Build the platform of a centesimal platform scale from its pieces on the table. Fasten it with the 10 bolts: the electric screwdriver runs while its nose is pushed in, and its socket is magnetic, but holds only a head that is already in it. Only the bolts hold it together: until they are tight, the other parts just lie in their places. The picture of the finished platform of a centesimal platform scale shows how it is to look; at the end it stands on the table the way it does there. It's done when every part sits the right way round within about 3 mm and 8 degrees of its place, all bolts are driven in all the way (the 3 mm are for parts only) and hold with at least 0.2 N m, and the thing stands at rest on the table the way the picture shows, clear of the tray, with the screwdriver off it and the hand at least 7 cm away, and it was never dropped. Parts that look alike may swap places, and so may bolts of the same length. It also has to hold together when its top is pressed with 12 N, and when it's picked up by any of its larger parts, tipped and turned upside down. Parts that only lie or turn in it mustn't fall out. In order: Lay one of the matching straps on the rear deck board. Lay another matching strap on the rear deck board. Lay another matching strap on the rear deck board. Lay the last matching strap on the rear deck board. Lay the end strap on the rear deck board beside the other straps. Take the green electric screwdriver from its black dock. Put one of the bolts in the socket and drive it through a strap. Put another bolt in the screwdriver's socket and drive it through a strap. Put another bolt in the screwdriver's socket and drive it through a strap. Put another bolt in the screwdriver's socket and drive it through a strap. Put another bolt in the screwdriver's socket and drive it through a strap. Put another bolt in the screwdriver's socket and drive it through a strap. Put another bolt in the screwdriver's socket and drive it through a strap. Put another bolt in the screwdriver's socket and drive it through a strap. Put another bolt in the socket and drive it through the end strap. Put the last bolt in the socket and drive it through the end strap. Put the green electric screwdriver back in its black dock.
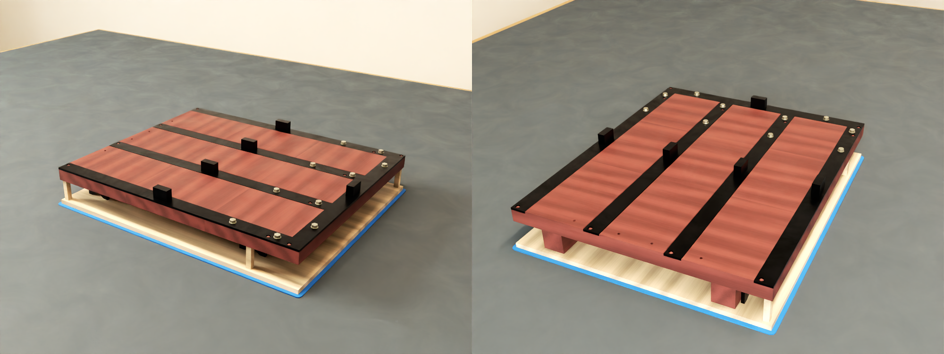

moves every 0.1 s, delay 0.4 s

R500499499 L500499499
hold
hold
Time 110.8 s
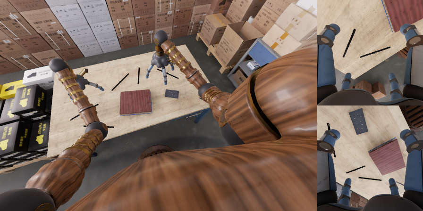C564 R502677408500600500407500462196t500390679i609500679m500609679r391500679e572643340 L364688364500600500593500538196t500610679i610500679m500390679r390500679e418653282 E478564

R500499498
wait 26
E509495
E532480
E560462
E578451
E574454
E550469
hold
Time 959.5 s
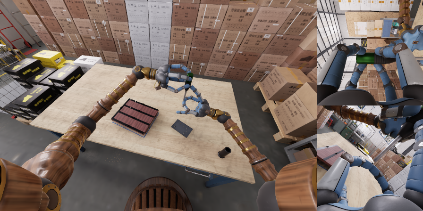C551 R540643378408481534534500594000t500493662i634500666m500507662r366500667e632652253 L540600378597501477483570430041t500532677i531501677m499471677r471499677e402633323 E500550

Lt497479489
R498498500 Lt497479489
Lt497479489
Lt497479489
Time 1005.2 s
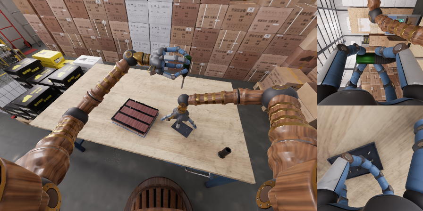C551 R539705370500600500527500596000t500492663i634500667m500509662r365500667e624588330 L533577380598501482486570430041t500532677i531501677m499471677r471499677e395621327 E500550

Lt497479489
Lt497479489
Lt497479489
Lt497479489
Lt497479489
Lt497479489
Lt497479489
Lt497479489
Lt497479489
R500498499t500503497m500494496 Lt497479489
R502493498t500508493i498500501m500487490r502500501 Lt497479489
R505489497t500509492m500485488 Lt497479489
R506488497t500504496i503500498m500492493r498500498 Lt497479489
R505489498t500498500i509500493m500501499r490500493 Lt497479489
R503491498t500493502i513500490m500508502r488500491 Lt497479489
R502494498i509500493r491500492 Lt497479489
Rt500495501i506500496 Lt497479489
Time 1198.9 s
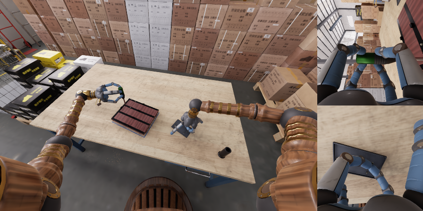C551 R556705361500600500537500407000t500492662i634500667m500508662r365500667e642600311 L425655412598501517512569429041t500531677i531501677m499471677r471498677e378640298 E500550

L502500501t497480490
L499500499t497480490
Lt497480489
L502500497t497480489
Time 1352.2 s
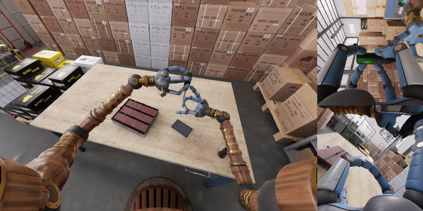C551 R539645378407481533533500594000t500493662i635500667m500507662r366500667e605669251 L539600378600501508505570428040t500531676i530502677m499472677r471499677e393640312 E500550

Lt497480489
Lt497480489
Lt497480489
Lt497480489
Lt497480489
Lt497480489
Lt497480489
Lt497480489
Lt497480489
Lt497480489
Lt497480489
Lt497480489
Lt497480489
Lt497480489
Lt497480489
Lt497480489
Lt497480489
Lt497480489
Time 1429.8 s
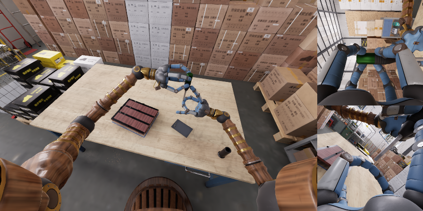C551 R539644378408481533534500594000t500492662i635500666m500508661r366500666e625658252 L539599377598501478484569430039t500531676i530502677m499472677r472498676e401632322 E500550

R499497499 Lt497479488
Lt497479489
R498498499 Lt497479489
Lt497479488
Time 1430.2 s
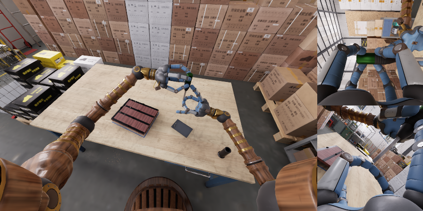C551 R539642378408481533534500594000t500492662i635500666m500508661r366500666e626657252 L539599377598501478484569430039t500531676i530502677m499472677r472498676e401633322 E500550

Lt497479488
R499499498 Lt497479488
R499499497 Lt497479488
R499499498 Lt497479488
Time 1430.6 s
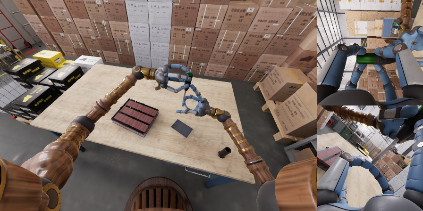C551 R539642378408481533534500594000t500492662i635500666m500508661r366500666e626657252 L539599377598501478484569430039t500531676i530502677m499472677r472498676e401633322 E500550

R500499500 Lt497479488
R499498501 Lt497479489
R498498500 Lt497479489
R499498497 Lt497479488
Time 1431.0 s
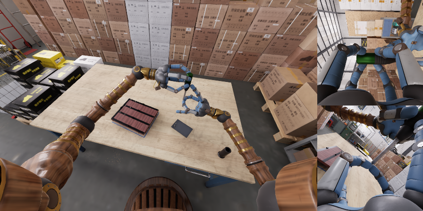C551 R539642377408481533534500594000t500492662i635500666m500508661r366500666e626657252 L539599377598501478483569430039t500531676i530502677m499472677r472498676e401633322 E500550

R500498496 Lt497479488
Lt497479488
R499498500 Lt497479488
R499498500 Lt497479489
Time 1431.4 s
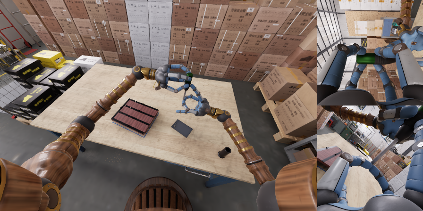C551 R539641378408481533534500594000t500492662i635500666m500508661r366500666e626657252 L539599377598501478484569430039t500531676i530502677m499472677r472498676e401633322 E500550

R499499499 Lt497479489
R499500499 Lt497479488
R499502499 Lt497479488
R499504499 Lt497479488
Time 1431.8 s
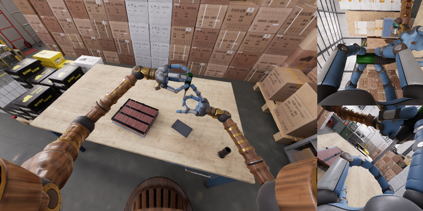C551 R539641377408481533534500594000t500492662i635500666m500508661r366500666e626657252 L539599377598501478484569430039t500531676i530502677m499472677r472498676e401633322 E500550

R499505499 Lt497479488
R499506499 Lt497479488
R498505498 Lt497479489
R498502498 Lt497479489
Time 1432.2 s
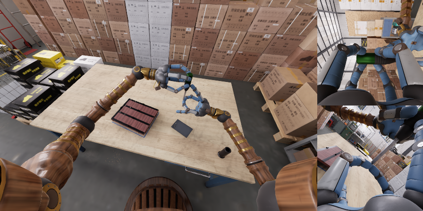C551 R539642377408481533534500594000t500492662i635500666m500508661r366500666e626657252 L539599377598501478484569430039t500531676i530502677m499472677r472498677e401633322 E500550

R499501499 Lt497479488
R499500499 Lt497479488
Lt497479488
Lt497479488
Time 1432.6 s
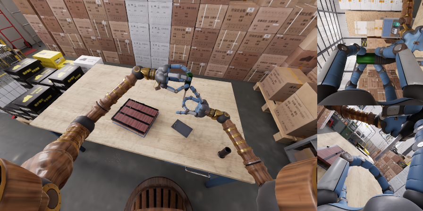C551 R539645377408481533534500594000t500492662i635500666m500508661r366500666e625658252 L539599377598501478484569430039t500531676i530502677m499472677r472498677e401633322 E500550

Lt497479489
Lt497479489
Lt497479488
Lt497479488
Lt497479488
Lt497479489
Lt497479489
Lt497479488
Lt497479488
Lt497479488
Lt497479489
Lt497479489
Lt497479489
Lt497479488
Lt497479488
Lt497479488
Lt497479488
Lt497479489
Lt497479489
Lt497479489
Lt497479488
Lt497479488
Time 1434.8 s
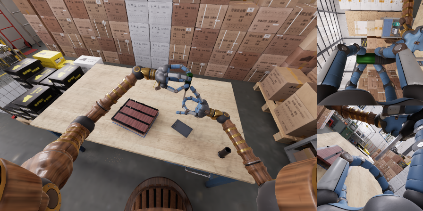C551 R539645377408481533534500594000t500492662i635500666m500508661r366500666e624658252 L539599377598501478484569430039t500531676i530502677m499472677r472498677e401633322 E500550

Lt497479488
Lt497479489
Lt497479489
Lt497479489
Lt497479488
Lt497479488
Lt497479488
Lt497479489
Lt497479489
Lt497479489
Lt497479488
Lt497479488
Lt497479488
Lt497479489
Lt497479489
Lt497479489
Lt497479488
Lt497479488
Lt497479488
Lt497479489
Lt497479489
Lt497479489
Lt497479488
Lt497479488
Lt497479488
Lt497479489
Lt497479489
Lt497479489
Lt497479488
Lt497479488
Lt497479488
Lt497479489
Lt497479489
Lt497479489
Lt497479488
Lt497479488
Lt497479488
L498499498500498500500t497479489
L498499498500496500500t497479489
L498499498500496500500t497479489
L498498498500496499500t497479488
L499498498500497499500t497479488
Lt497479488
Lt497479488
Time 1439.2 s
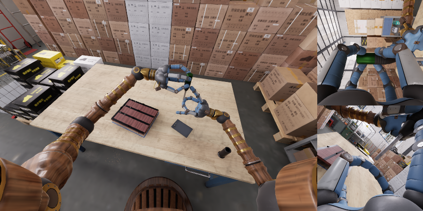C551 R539645377408481533534500594000t500492662i635500666m500508661r366500666e624658252 L539599377598501481486569429039t500531676i530502677m499472677r472498677e400633321 E500550

Lt497479489
Lt497479489
Lt497479489
Lt497479488
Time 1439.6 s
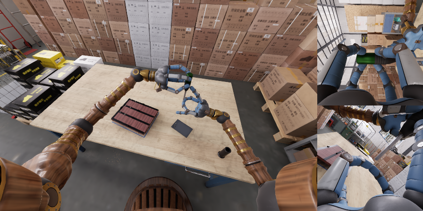C551 R539645377408481533534500594000t500492662i635500666m500508661r366500666e624658252 L539599377599500485489569429039t500531676i530502677m499472677r472498676e399635319 E500550

Lt497479488
Lt497479488
Lt497479488
Lt497479489
Lt497479489
Lt497479489
Lt497479488
Lt497479488
Lt497479488
Lt497479488
Lt497479489
Lt497479489
Lt497479489
Lt497479488
Lt497479488
Lt497479488
Lt497479488i470480481
Lt497479489
Lt497479489
Lt497479489
Lt497479488
Lt497479488
Lt497479488
Lt497479488
Lt497479489
Lt497479489
Lt497479488
Lt497479488
Lt497479488
Lt497479489
Lt497479489
Lt497479488
Lt497479488
Lt497479488
Lt497479488
Lt497479489
Lt497479489
Lt497479488
Lt497479488
Lt497479488
Lt497479488
Lt497479489
Lt497479489
Lt497479488
Lt497479488
Lt497479488
Lt497479488
Lt497479489
Lt497479489
Lt497479488
Lt497479488
Lt497479488
Lt497479488
Lt497479489
Lt497479489
Lt497479488
Lt497479488
Lt497479488
Lt497479488
Lt497479489
Lt497479489
Lt497479488
Lt497479488
Lt497479488
Lt497479488
R499496498 Lt497479489
R500492498 Lt497479489
R500491499 Lt497479488
R499493499500500500500e505496504 Lt497479488
R498495499 Lt497479488
R499497499 Lt497479488
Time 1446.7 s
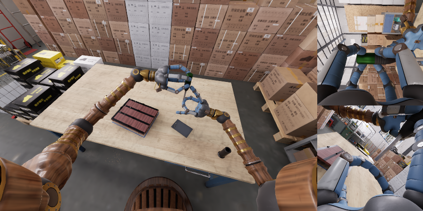C551 R539644377408481533534500594000t500492662i635500666m500508661r366500666e625658252 L539599377599500485489569429039t500531676i530502677m499472677r472498676e399635319 E500550

Lt497479489
R499498498 Lt497479489
Lt497479488
R499498500 Lt497479488
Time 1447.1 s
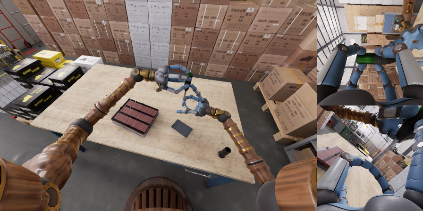C551 R539642377408481533534500594000t500492662i635500666m500508661r366500666e626657252 L539599377599500485489569429039t500531676i530502677m499472677r472498676e399635319 E500550

R499498499 Lt497479488
Lt497479488
R500499498t500501500 Lt497479489
Lt497479489
R499498499 Lt497479489
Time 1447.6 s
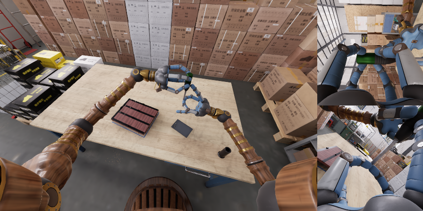C551 R539641377408481533534500594000t500492662i635500666m500508661r366500666e626657252 L539599377599500485489569429039t500531676i530502677m499472677r472498676e399635319 E500550

R497498500 Lt497479488
R497498499 Lt497479488
R500498497 Lt497479488
Lt497479489
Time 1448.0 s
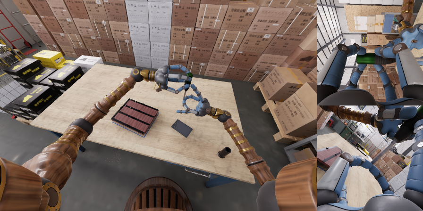C551 R540641377408481533534500594000t500492662i635500666m500508661r366500666e627656252 L539599377599501485489569429039t500531676i530502677m499472677r472498676e399635319 E500550

R499498499 Lt497479489
R499498500 Lt497479489
Lt497479489m519531480
R499499499 Lt497479488
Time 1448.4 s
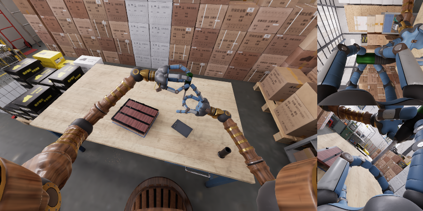C551 R539641377408481533534500594000t500492662i635500666m500508661r366500666e627657252 L539599377599501485489569429039t500531676i530502677m499472677r472498676e398634319 E500550

R499501499 Lt497479488
R499503499 Lt497479488
R499504499 Lt497479489
R499505499 Lt497479489
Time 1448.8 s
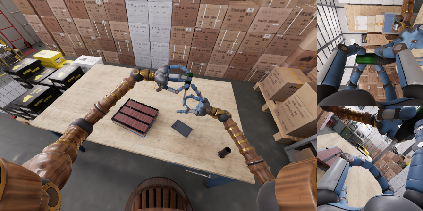C551 R540641377408481533534500594000t500492662i635500666m500508661r366500666e627656252 L539599377599500485489569429039t500531676i530502677m499472677r472498676e399635319 E500550

R499506499 Lt497479489
R499504499 Lt497479488
R498502499 Lt497479488
Lt497479488
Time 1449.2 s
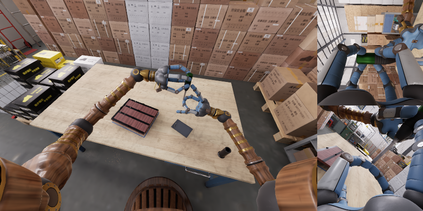C551 R540642377408481533534500594000t500492662i635500666m500508661r366500666e626657252 L539599377599501485489569429039t500531676i530502677m499472677r472498677e399635319 E500550

Lt497479489
Lt497479489
Lt497479489
Lt497479488
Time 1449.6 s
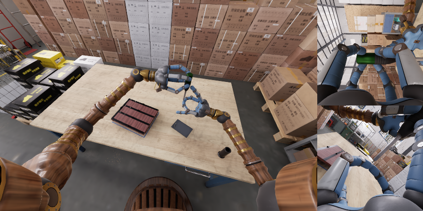C551 R540644377408481533534500594000t500492662i635500666m500508661r366500666e625658252 L539599377599500485489569429039t500531676i530502677m499472677r472498677e399635319 E500550

Lt497479488
Lt497479488
Lt497479489
Lt497479489
Lt497479489
Lt497479488
Lt497479488
Lt497479488
Lt497479489
Lt497479489
Lt497479489
Lt497479488
Lt497479488
Lt497479488
Lt497479489
Lt497479489
Lt497479489
Lt497479488
Lt497479488
Lt497479488
Lt497479489
Lt497479489
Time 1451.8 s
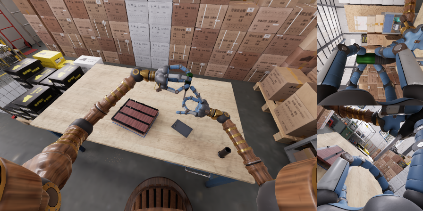C551 R539644377408481533534500594000t500492662i635500666m500508661r366500666e625658252 L539599377599500485489569429039t500531676i530502677m499472677r472498677e399635319 E500550

Lt497479489
Lt497479488
Lt497479488
Lt497479488
Lt497479488
Lt497479489
Lt497479489
Lt497479489
Lt497479488
Lt497479488
Lt497479488
Lt497479488
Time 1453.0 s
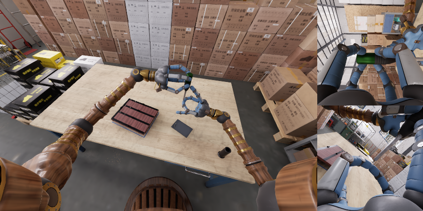C551 R539644377408481533534500594000t500492662i635500666m500508661r366500666e625658252 L539599377599500485489569429039t500531676i530502677m499472677r472498677e399635319 E500550

Lt497479489
Lt497479489
Lt497479489
Lt497479488
Lt497479488
Lt497479488
Lt497479488
Lt497479489
Lt497479489
Lt497479489
Lt497479488
Lt497479488
Lt497479488
Lt497479488
Lt497479489
Lt497479489
Lt497479489
Lt497479488
Lt497479488
Lt497479488
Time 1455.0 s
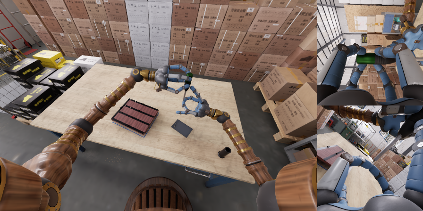C551 R539644377408481533534500594000t500492662i635500666m500508661r366500666e625658252 L539599377599500485489569429039t500531676i530502677m499472677r472498677e399635319 E500550

Lt497479488
Lt497479489
Lt497479489
Lt497479489
Lt497479488
Lt497479488
Lt497479488
Lt497479488
Lt497479489
Lt497479489
Lt497479488
Lt497479488
Lt497479488
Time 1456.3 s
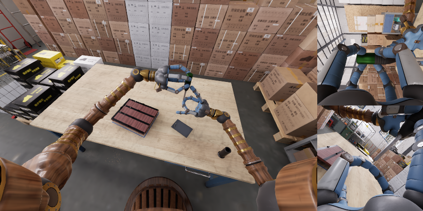C551 R539644377408481533534500594000t500492662i635500666m500508661r366500666e625658252 L539599377599500485489569429039t500531676i530502677m499472677r472498677e399635319 E500550

Lt497479489
Lt497479489
Lt497479488
Lt497479488
Lt497479488
Lt497479489
Lt497479489
Lt497479488
Lt497479488
Lt497479488
Lt497479489
Lt497479489
Lt497479488
Lt497479488
Lt497479488
Lt497479489
Lt497479489
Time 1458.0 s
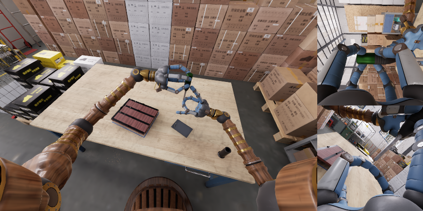C551 R539644377408481533534500594000t500492662i635500666m500508661r366500666e625658252 L539599377599500485489569429039t500531676i530502677m499472677r472498677e399635319 E500550

Lt497479488
Lt497479488
Rt500501499 L498499499t497479488
R505500496t500505496m500492495 L491498501t497479489
R514502493t500509492i497500502m500486489r503500502e505497495 L481498504t497479489e491497498
R523502488t500506495i499500501m500490492r500500501 L468502504t497479488
R529501483t500502499i505500496m500497498r494500496 L458508502t497479488
R531499478t500492502i512500491m500508502r488500491e509494480 L454512499t497479488e482509480
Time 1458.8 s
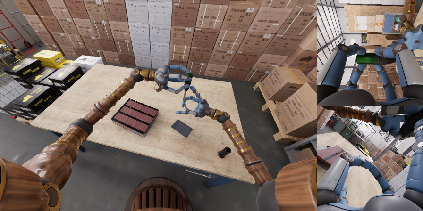C551 R539644377408481533534500594000t500492662i635500666m500508661r366500666e625658252 L539599377599500485489569429039t500531676i530502677m499472677r472498677e399635319 E500550

R531498475i512500491m500507503r489500491 L453514497500501500500t497479488
R527498476t500492501m500509502 L453516496t497479489
R522498479t500497501m500504502 L453518496t497479489e485509478
R517497484t500495501m500507501 L453518495t497479489
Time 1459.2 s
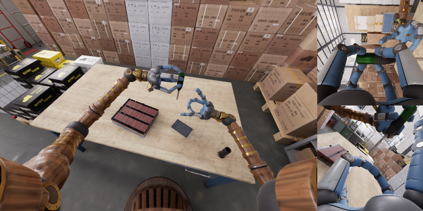C551 R551645372408481534534500594000t500493661i636500665m500506660r363500665e628656243 L524602379599500485489569429039t500531676i530502677m499472677r472498676e390637312 E500550

R512497489t500490500i502500498m500511500 L454518495t497479488
R506498494t500491500 L454518495t497479488e487505482
Rm500506500 L454518496500502501500t497479488
L454518496t497479488
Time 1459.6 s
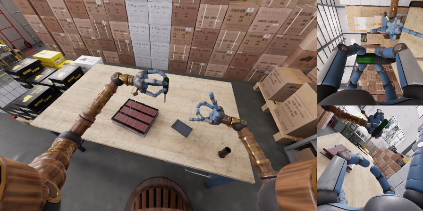C551 R562645363408481534535500594010t500485662i644500659m500514663r354500658e630654235 L506609378599500485489569429039t500531676i530502677m499472677r472498677e385642303 E500550

L454518495t497479489e490502484
R500499498 L454518495t497479489
Ri503500497 L455518495t497479489e490498488
L455519496t497479488
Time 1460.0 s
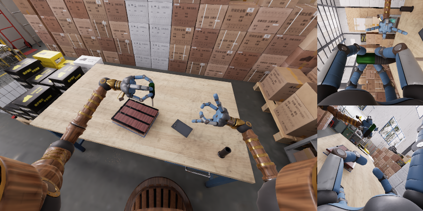C551 R565644361408481533534500594029t500475663i644500659m500524663r354500658e631654233 L486617376599500485489569429039t500531676i530502677m499472677r472498676e379645293 E500550

L454519497t497479488e490496493
L454519496t497479488
L453519495t497479488e490495495
L453519495t497479489
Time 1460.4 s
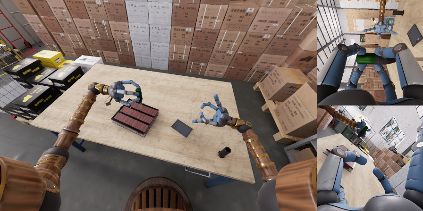C551 R566644360408481533534500594030t500475663i644500659m500524663r354500658e631654233 L466625374599500484488569429039t500531676i530502677m499472677r472498676e375647285 E500550

L452517496t497479489e489490500
L454518496500502501500t497479489
L456519495t497479488
L467522496t497479488e494494504
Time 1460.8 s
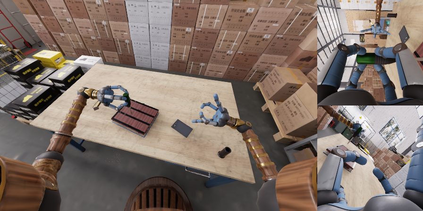C551 R566644361408481533534500594030t500475663i644500660m500524663r354500658e631654233 L443635373599500484488569429039t500531676i530502677m499472677r472498676e371646279 E500550

L479525497t497479488
L490523499t497479488
L498517500t497479489
L502510499t497479489
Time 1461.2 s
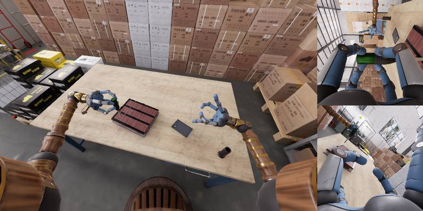C551 R566645361408481533534500594030t500475663i644500660m500524663r354500658e631654233 L425643371599500483487569429039t500531676i530502677m499472677r472498676e368643279 E500550

Lt497479489
L500499499t497479488
Lt497479488
Lt497479488
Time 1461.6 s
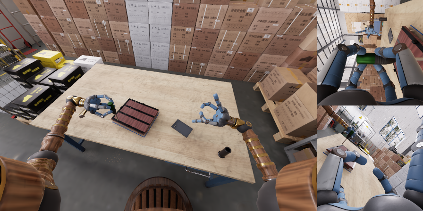C551 R566644361408481533534500594030t500475663i644500660m500524663r354500658e631654233 L419652371598500483487569429039t500531676i530502677m499472677r472498676e368643281 E500550

Lt497479488
Lt497479489
Lt497479489
Lt497479489
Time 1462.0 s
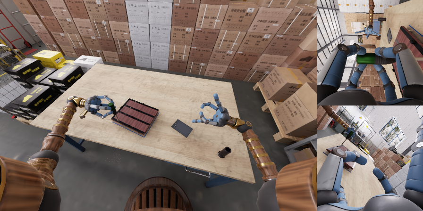C551 R566644361408481533534500594030t500475663i644500660m500524663r354500658e631654233 L419654371598501482487569429039t500531676i530502677m499472677r472498676e369643281 E500550

Lt497479488
Lt497479488
Lt497479488
Lt497479488
Lt497479489
Lt497479489
Lt497479489
Lt497479488
